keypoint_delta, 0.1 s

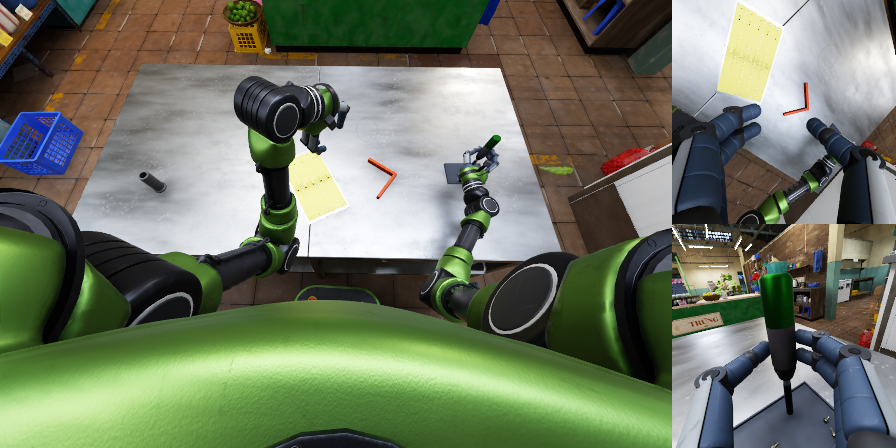R 530 693 542, 54 0 84, 84 1 -54, 23, tips 0 -22 145, 12 19 146, -12 19 146. L -16 448 403, 15 93 35, 71 -34 61, 50, tips 0 34 145, 12 -33 146, -12 -33 146. Base. Camera 1577, 0 93 36, 100 0 0

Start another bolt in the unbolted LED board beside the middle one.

R497500499512501492487501508t500522491i500484494m500484494 L500500500503498503497501497t500500500i500500500m500501500 B500500500
